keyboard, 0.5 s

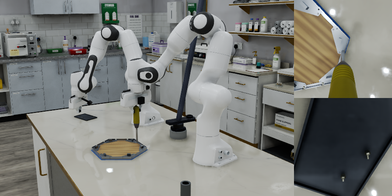R -500 661 2414, 0 100 0, -34 0 -94, 9. L -69 511 1857, -1 100 1, 71 0 70, 34. Camera 707, 0 23 97, 100 2 0

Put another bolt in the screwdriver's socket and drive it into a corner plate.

L> r3 x7
